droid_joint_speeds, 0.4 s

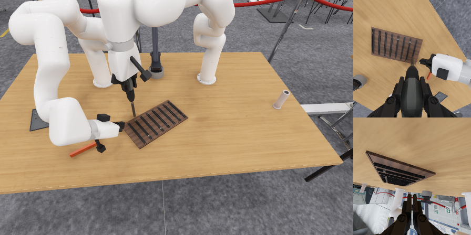R joints -5 36 9 97 29 87 23, 493 -181 857, -58 52 -63, -57 -81 -15, 2. L joints 26 31 32 65 -15 89 102, 472 -110 1075, -1 0 -100, 74 -68 -1, 30. Camera 1005 -18 1514, -63 11 -77, 11 99 6

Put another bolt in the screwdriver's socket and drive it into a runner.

[0.14, 0.19, 0.04, -0.24, 0.10, 0.14, 0.47, 1.00, 0.00, 0.00, 0.00, 0.00, 0.00, 0.00, 0.00, 1.00]
